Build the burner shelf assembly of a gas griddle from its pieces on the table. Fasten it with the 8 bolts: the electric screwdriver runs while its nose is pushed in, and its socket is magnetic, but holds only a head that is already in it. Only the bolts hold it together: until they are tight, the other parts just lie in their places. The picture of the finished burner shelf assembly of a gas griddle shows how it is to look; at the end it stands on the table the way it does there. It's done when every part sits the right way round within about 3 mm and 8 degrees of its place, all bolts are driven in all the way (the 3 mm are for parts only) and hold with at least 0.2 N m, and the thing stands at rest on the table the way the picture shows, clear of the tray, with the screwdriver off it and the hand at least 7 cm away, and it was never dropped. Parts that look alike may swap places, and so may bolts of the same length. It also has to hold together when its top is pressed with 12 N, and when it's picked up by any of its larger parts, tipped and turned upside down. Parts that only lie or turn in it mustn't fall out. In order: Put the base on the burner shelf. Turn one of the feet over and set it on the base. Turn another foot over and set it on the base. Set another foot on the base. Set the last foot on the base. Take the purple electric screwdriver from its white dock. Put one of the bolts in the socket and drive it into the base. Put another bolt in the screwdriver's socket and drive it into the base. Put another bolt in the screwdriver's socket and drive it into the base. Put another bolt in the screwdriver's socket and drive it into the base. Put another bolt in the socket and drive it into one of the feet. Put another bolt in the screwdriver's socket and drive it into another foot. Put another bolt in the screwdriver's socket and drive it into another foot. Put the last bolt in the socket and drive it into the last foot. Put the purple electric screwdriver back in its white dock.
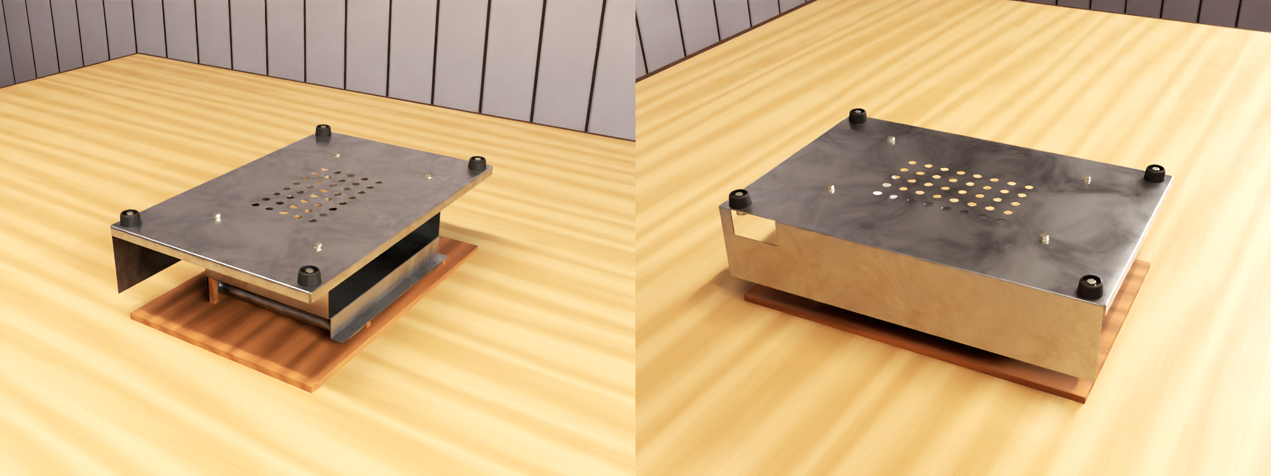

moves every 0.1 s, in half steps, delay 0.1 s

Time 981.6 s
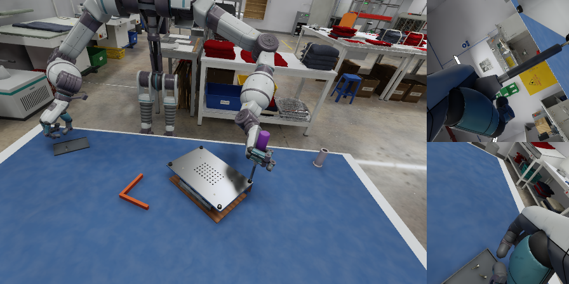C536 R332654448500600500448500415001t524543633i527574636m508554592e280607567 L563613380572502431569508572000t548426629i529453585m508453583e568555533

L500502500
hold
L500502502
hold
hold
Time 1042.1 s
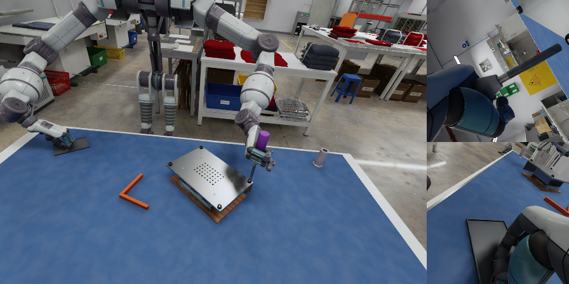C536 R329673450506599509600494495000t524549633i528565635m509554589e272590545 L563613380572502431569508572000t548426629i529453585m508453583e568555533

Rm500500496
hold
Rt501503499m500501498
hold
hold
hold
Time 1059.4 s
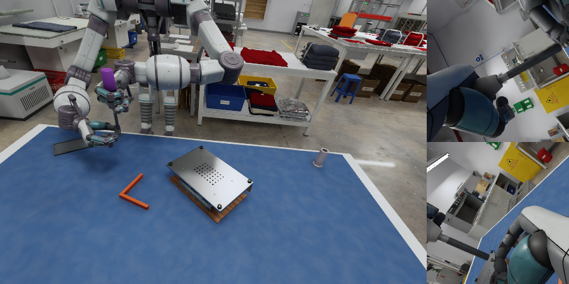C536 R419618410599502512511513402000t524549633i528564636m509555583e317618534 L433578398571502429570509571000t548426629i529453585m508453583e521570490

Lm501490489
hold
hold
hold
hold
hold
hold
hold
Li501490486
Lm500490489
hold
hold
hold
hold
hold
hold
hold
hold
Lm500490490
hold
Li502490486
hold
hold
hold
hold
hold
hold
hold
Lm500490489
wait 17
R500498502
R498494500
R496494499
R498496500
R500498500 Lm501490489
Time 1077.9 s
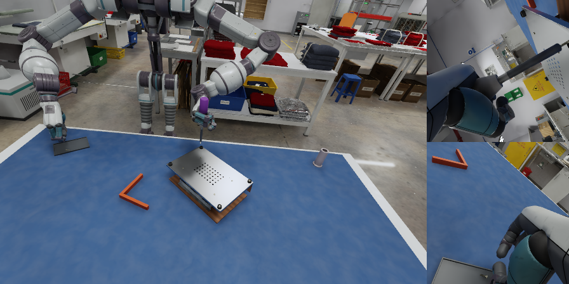C536 R336655444500600500532500405000t524543633i527574636m509554592e259580559 L510611433572502431569508572000t548426629i529453585m508453583e573554544

hold
hold
hold
hold
hold
hold
Li501490486
hold
Lm500490490
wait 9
Li502490487
hold
Lm501490489
hold
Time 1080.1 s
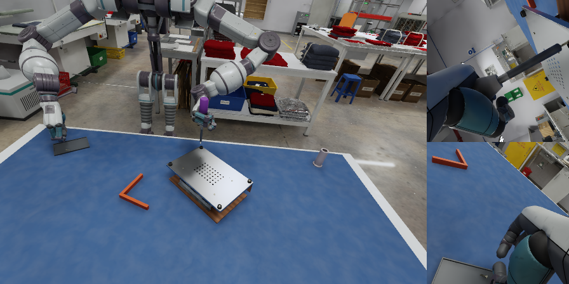C536 R336655444500600500532500405000t524543633i527574636m509554592e259580559 L510611433572502431569508572000t548426629i529453585m507453583e573554544

hold
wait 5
Lm500490490
hold
L501500492e497494493
L502500484
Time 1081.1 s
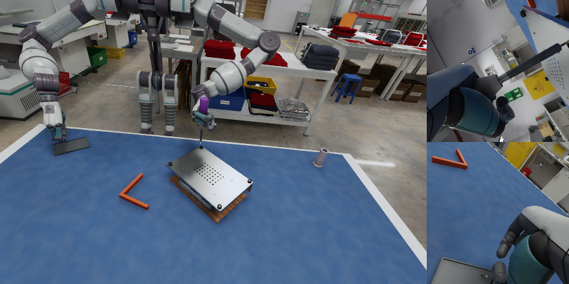C536 R336655444500600500532500405000t524543633i527574636m509554592e259580559 L510611433572502431569508572000t548426629i529453585m508453583e573554544

L503502478
L503508482
L502504488
L499502496
hold
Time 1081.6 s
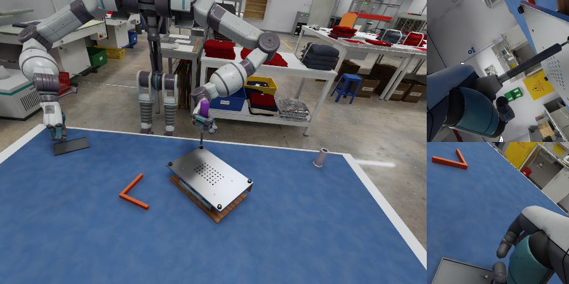C536 R336655444500600500532500405000t524543633i527574636m509554592e259580559 L511612429573502431569508572000t548426629i529453585m508453583e571554542

L500502502m500490489
L502500500
L500502500
Li501490486
hold
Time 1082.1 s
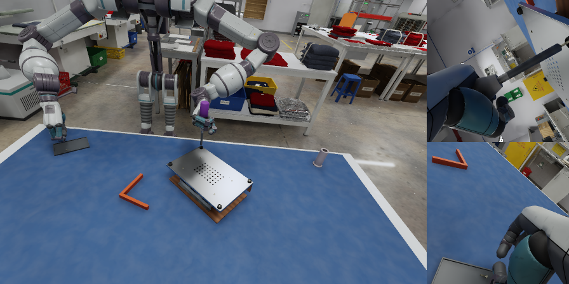C536 R336655444500600500532500405000t524543633i527574636m509554592e259580559 L511613429572502431569508572000t548426629i529453585m508453583e571555542

L500500500
hold
Li502490486
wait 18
L500496500m500490490
L500494500
L500492500
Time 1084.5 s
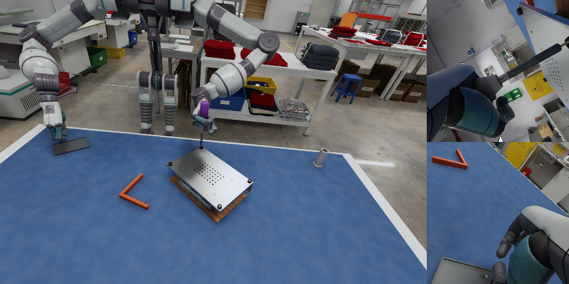C536 R336655444500600500532500405000t524543633i527574636m509554592e259580559 L511613429572502431569508572000t548426629i529453585m508453583e571554542

hold
hold
hold
hold
hold
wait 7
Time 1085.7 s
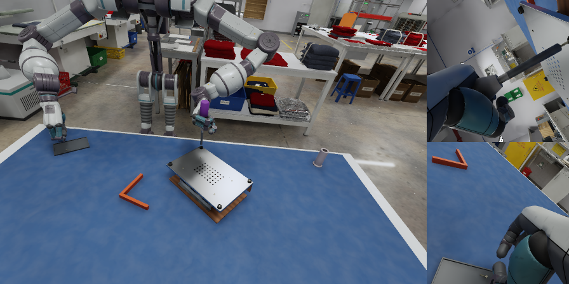C536 R336655444500600500532500405000t524543633i527574636m509554592e259580559 L511612429572502431569508572000t548426629i529453585m508453583e571554542

hold
hold
hold
hold
hold
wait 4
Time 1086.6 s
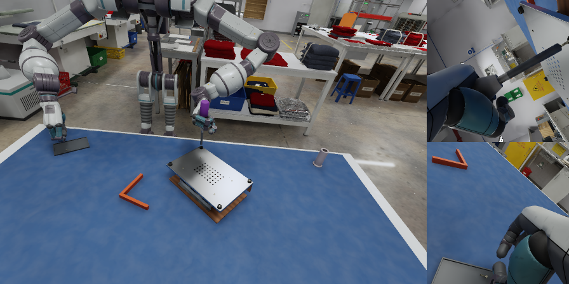C536 R336655444500600500532500405000t524543633i527574636m509554592e259580559 L511612429572502431569508572000t548426629i529453585m508453583e571554542

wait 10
Li502490487
hold
hold
hold
Lm500490489
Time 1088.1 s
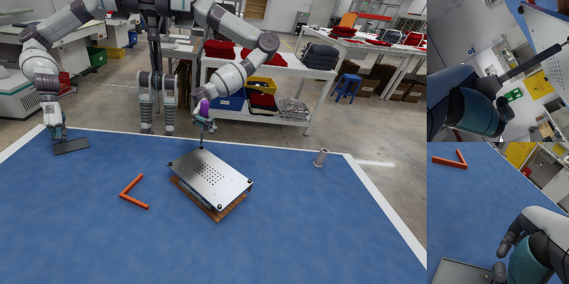C536 R336655444500600500532500405000t524543633i527574636m509554592e259580559 L511613429572502431569508572000t548426629i529453585m508453583e571554542

hold
hold
hold
L502498500
L504500501
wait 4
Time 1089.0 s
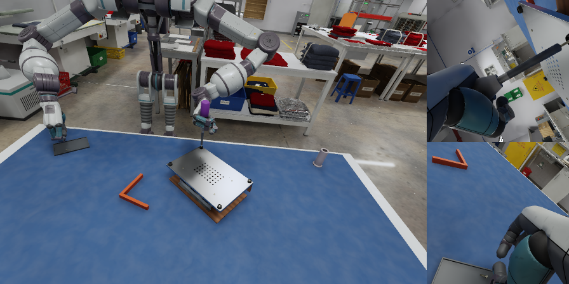C536 R336655444500600500532500405000t524543633i527574636m509554592e259580559 L511613429572502431569508572000t548426629i529453585m508453583e572554542

L500500500
L500502500i501490486
hold
L500502502
hold
hold
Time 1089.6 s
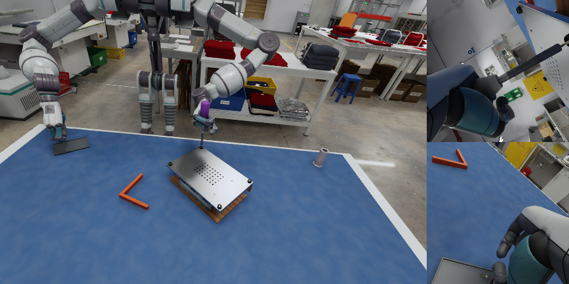C536 R336655444500600500532500405000t524543633i527574636m509554592e259580559 L511613429572502431569508572000t548426629i529453585m507453583e571554542

hold
Lm501490490
hold
hold
hold
hold
hold
hold
Li502490487
hold
Lm500490489
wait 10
L500500500
L500502502
L500504502
L500504502m500490490
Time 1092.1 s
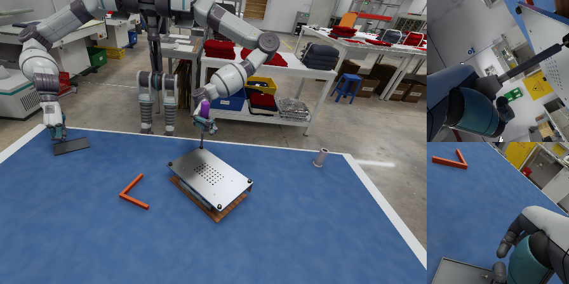C536 R336655444500600500532500405000t524543633i527574636m509554592e259580559 L512614429572502431569508572000t548426629i529453585m508453583e571555542

hold
L500502500
L500502500
Li501490486
L500500500
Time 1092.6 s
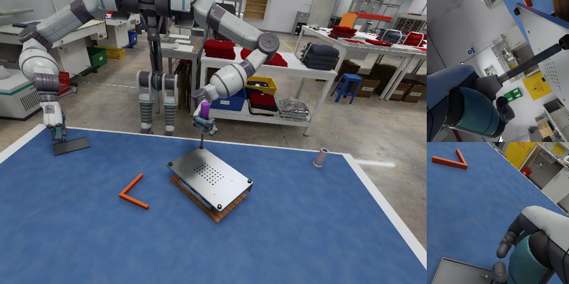C536 R336655444500600500532500405000t524543633i527574636m509554592e259580559 L512615429572502431569508572000t548426629i529453585m508453583e571555542

hold
Lm500490489
L502498502
L500498502i502490486
hold
L498500502
L498500500
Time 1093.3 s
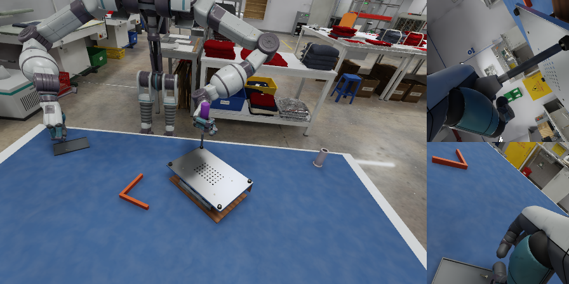C536 R336655444500600500532500405000t524543633i527574636m509554592e259580559 L512615429572502431569508572000t548426629i529453585m508453583e571555542

hold
L500498498
L502498498
hold
L504500501
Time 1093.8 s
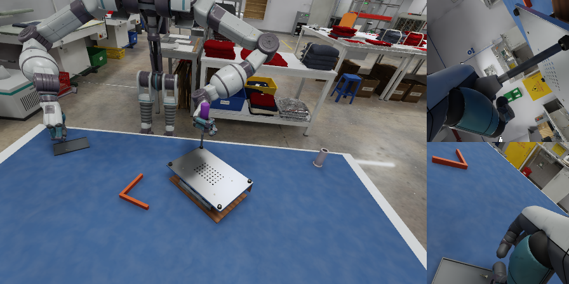C536 R336655444500600500532500405000t524543633i527574636m509554592e259580559 L512615429572502431569508572000t548426629i529453585m508453583e571555542

L501500504
hold
L498498502
L498498500
L496500497
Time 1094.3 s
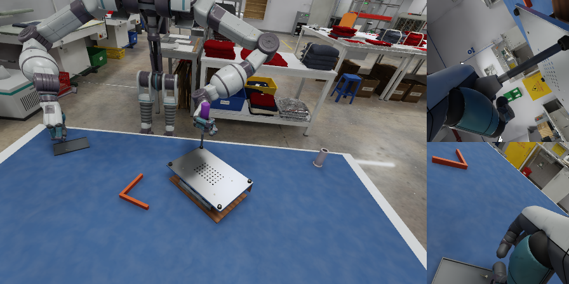C536 R336655444500600500532500405000t524543633i527574636m509554592e259580559 L512615430572502431568509572000t548426629i529453585m508453583e571555542

L499500496
L501498496m500490490
L502498498
L502498502
hold
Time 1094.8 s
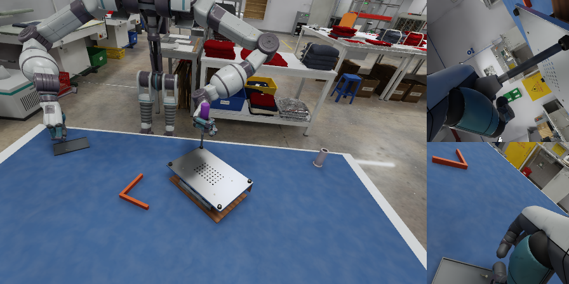C536 R336655444500600500532500405000t524543633i527574636m509554592e259580559 L512615429572502431569508572000t548426629i529453585m507453583e571555542

Li502490487
hold
hold
hold
hold
hold
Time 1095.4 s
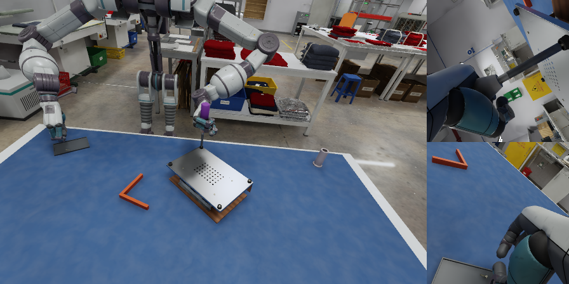C536 R336655444500600500532500405000t524543633i527574636m509554592e259580559 L512615429572502431569508572000t548426629i529453585m507453583e571555542

hold
hold
hold
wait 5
Li501490487
hold
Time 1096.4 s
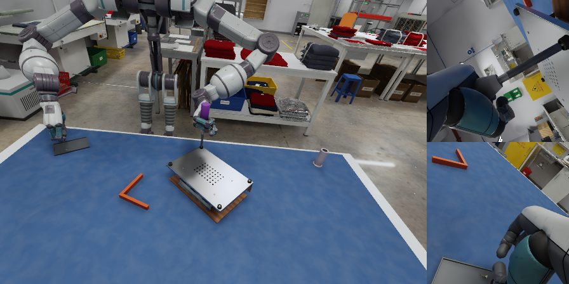C536 R336655444500600500532500405000t524543633i527574636m509554592e259580559 L512615429572502431569508572000t548426629i529453585m507453583e571555542

hold
hold
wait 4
L500502500m501490489
L502504498
L502506498
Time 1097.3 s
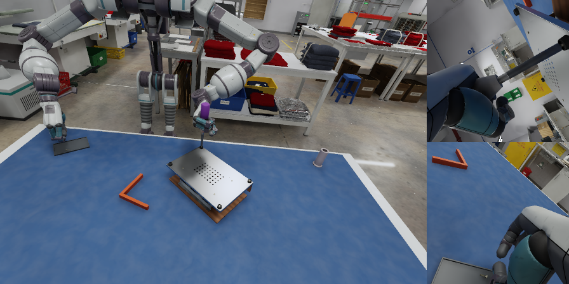C536 R336655444500600500532500405000t524543633i527574636m509554592e259580559 L512615429572502431569509572000t548426629i529453585m508453583e571555542

L503508496
Lm500490489
Li502490487
hold
L502504500
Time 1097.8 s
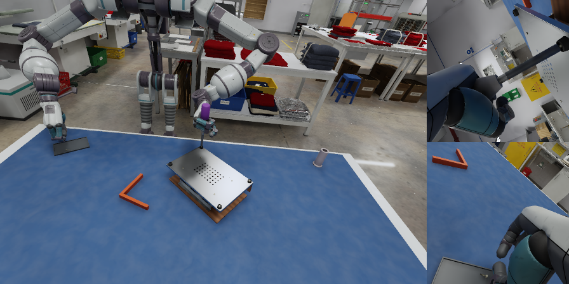C536 R336655444500600500532500405000t524543633i527574636m509554592e259580559 L512616429572504431568509572000t548426629i529453585m508453583e571555542

hold
L500504500
hold
L500504500
hold
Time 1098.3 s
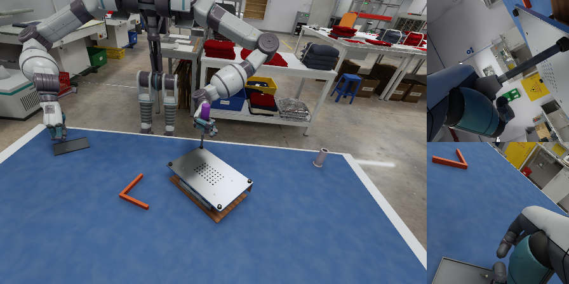C536 R336655444500600500532500405000t524543633i527574636m509554592e259580559 L512616429572504431568509572000t548426629i529453585m508453583e571555542

L500504500
L500506500
hold
hold
hold
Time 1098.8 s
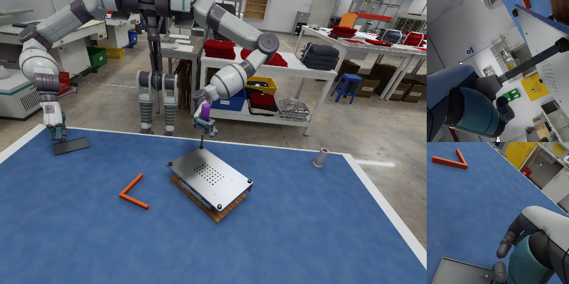C536 R336655444500600500532500405000t524543633i527574636m509554592e259580559 L512617429572504431568509572000t548426629i529453585m508453583e571555542

hold
hold
hold
L500506500
hold
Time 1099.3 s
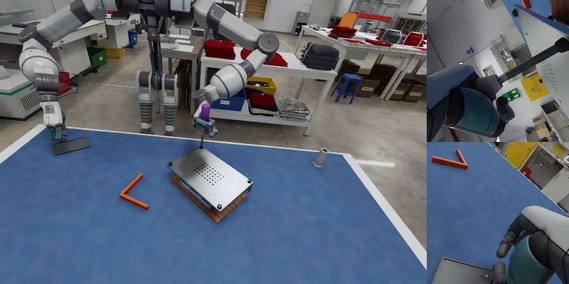C536 R336655444500600500532500405000t524543633i527574636m509554592e259580559 L512617429572504431568509572000t548426629i529453585m508453583e571555542

hold
L500506498
hold
hold
hold
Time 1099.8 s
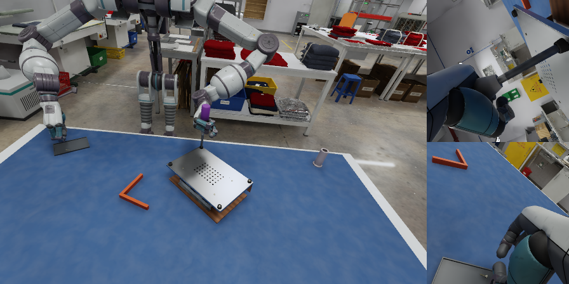C536 R336655444500600500532500405000t524543633i527574636m509554592e259580559 L512617429572504431568509572000t548426629i529453585m508453583e571556542

L500506500
hold
hold
L500506500
hold
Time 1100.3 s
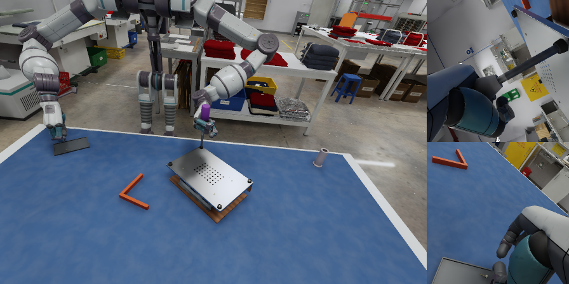C536 R336655444500600500532500405000t524543633i527574636m509554592e259580559 L512617429572504431568509572000t548426629i529453585m508453583e571556542

hold
L500506500
L500508500
hold
hold
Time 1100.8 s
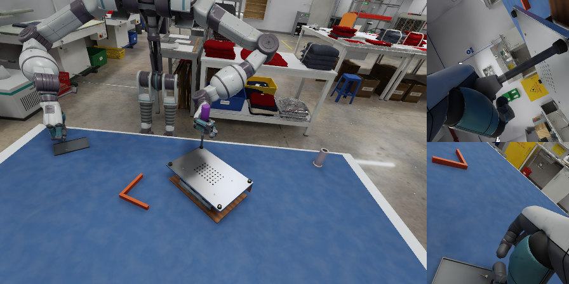C536 R336655444500600500532500405000t524543633i527574636m509554592e259580559 L512618429572504431568509572000t548426629i529453585m508453583e571556542

hold
hold
hold
hold
hold
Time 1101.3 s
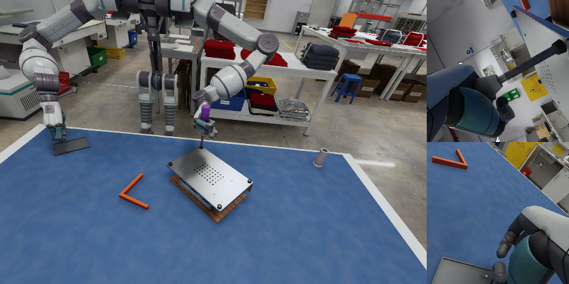C536 R336655444500600500532500405000t524543633i527574636m509554592e259580559 L512618429572504431568509572000t548426629i529453585m508453583e571556542

hold
hold
L500506498i502490487
hold
hold
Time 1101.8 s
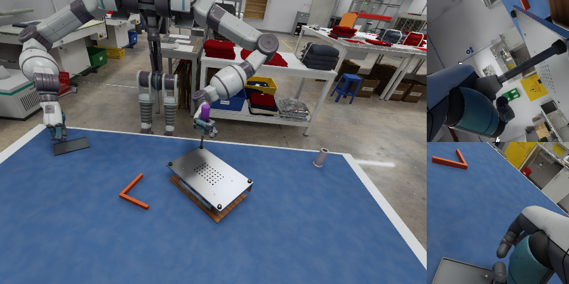C536 R336655444500600500532500405000t524543633i527574636m509554592e259580559 L512618429573504431568509573000t548426629i529453585m508453583e571556542

hold
hold
L500504500
L500502500
L498498502
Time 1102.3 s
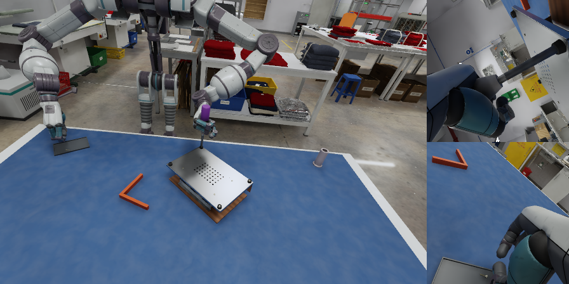C536 R336655444500600500532500405000t524543633i527574636m509554592e259580559 L512618429572504431568509572000t548426629i529453585m508453583e571556542

L498498502m500489490
L498498502
L498498502
L498496502
L498494502
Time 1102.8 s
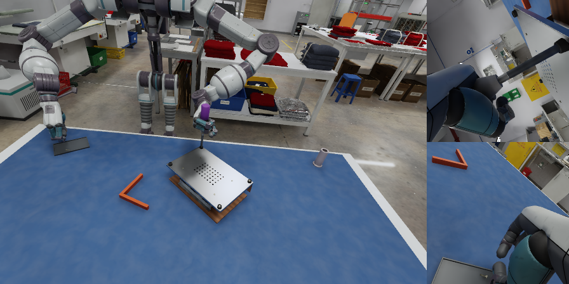C536 R336655444500600500532500405000t524543633i527574636m509554592e259580559 L512617429572503431568508572000t548426629i529453585m508453583e571556542

L498492502
L500490502
L500488500e503488496
L500488500
L500488500
